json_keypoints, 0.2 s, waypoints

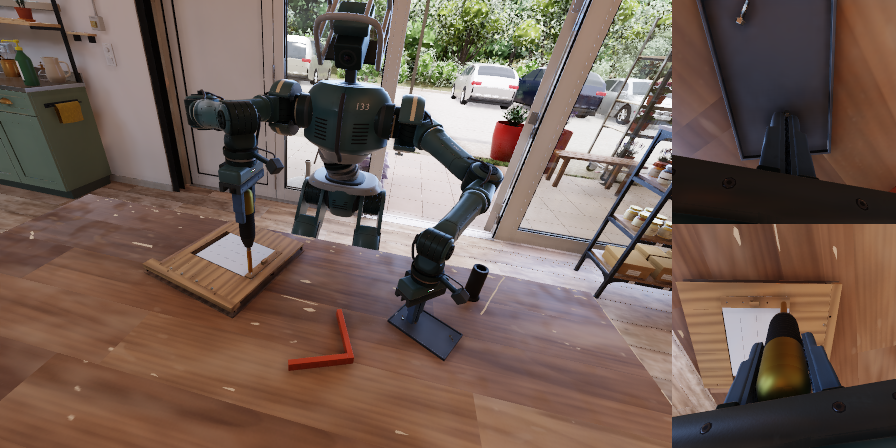R 548 -125 214, 0 0 -100, 100 -1 0, 36. L 552 293 15, 0 -1 -100, 65 -76 1, 2. Base. Camera 1106 178 563, -85 -14 -51, -21 97 8
{"right": {"points": [548.0, -124.9, 334.3, 520.4, -125.1, 214.3, 576.2, -125.6, 214.4]}, "left": {"points": [551.8, 294.1, 135.1, 559.4, 285.2, 15.1, 545.3, 301.8, 15.0]}, "base": [0.0, 0.0, 0.000]}

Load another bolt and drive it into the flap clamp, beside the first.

{"right": {"points": [547.3, -124.0, 334.3, 537.6, -124.5, 214.3, 557.8, -124.6, 214.4]}, "left": {"points": [551.4, 294.7, 138.1, 558.3, 286.7, 18.1, 545.3, 301.9, 18.0]}}
